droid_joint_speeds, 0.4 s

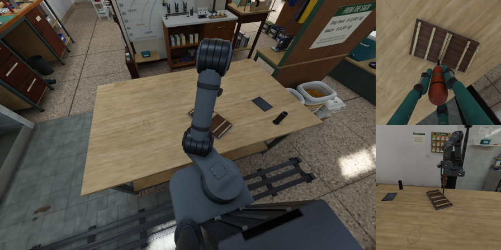R joints -18 48 21 109 -16 59 135, 499 -124 185, 0 0 -100, -3 -100 0, 33. Torso joints 729. Base. Camera 8 148 791, 54 -16 -83, -29 -96 0

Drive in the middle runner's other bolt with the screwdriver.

[0.00, 0.00, 0.00, 0.00, 0.00, 0.00, 0.00, 1.00, 0.000, 0.000, 0.000, 0.000]
